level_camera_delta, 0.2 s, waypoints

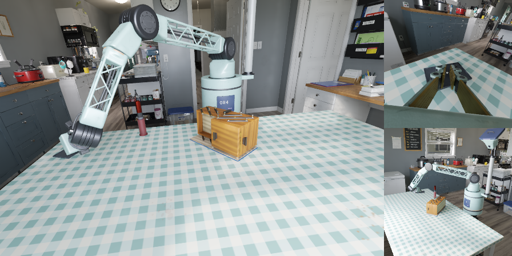R -622 398 796, -67 42 61, 67 0 74, 13. Base. Camera 430, -2 39 92, 100 6 0

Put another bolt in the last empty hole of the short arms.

R498502503499499499500 B500500500
